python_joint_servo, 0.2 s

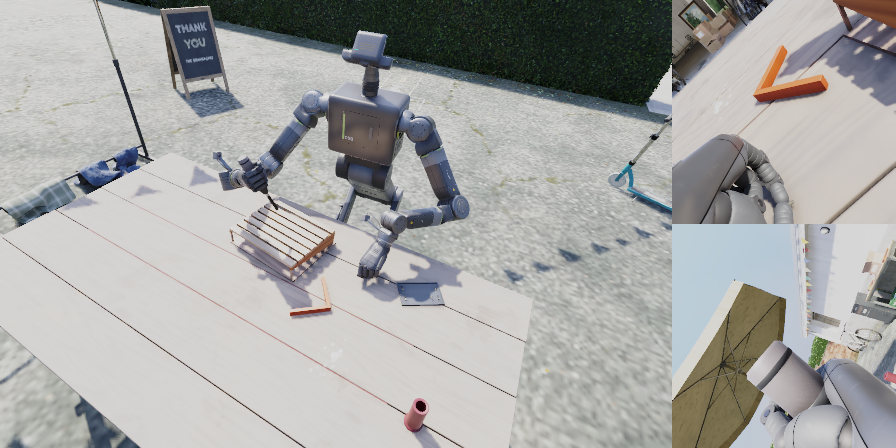R joints 34 25 -10 86 141 -62 24, 494 -146 361, -43 76 50, 90 42 12, 0, tips 36 65 101, 20 35 72, 5 33 72, -9 29 68, -21 28 67. L joints 20 40 -29 111 26 -66 26, 473 218 5, 5 -1 -100, -98 21 -5, 0, tips 18 -41 105, 19 -54 107, 7 -45 64, -10 -43 57, -22 -41 52. Torso joints 270. Base. Camera 1292 431 948, -70 -29 -65, -42 90 5
right.servo_j([0.591, 0.445, -0.178, 1.497, 2.455, -1.080, 0.427])
right.gripper.move(0.000)
right.move_thumb(0.036, 0.065, 0.101)
right.move_index(0.020, 0.035, 0.072)
right.move_middle(0.005, 0.033, 0.072)
right.move_ring(-0.009, 0.029, 0.068)
right.move_little(-0.021, 0.028, 0.067)
left.servo_j([0.341, 0.690, -0.513, 1.940, 0.459, -1.151, 0.457])
left.gripper.move(0.000)
left.move_thumb(0.018, -0.041, 0.105)
left.move_index(0.019, -0.054, 0.107)
left.move_middle(0.007, -0.045, 0.064)
left.move_ring(-0.010, -0.043, 0.057)
left.move_little(-0.022, -0.041, 0.052)
torso.move(0.270)
base.move(0.000, 0.000, 0.000)

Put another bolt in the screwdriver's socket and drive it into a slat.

right.servo_j([0.594, 0.447, -0.179, 1.498, 2.453, -1.080, 0.426])
right.move_thumb(0.034, 0.071, 0.098)
right.move_index(0.022, 0.046, 0.055)
right.move_middle(0.005, 0.042, 0.056)
right.move_ring(-0.010, 0.043, 0.052)
right.move_little(-0.022, 0.039, 0.047)
left.move_thumb(0.019, -0.046, 0.103)
left.move_index(0.020, -0.049, 0.105)
left.move_middle(0.007, -0.045, 0.063)
left.move_little(-0.021, -0.041, 0.052)
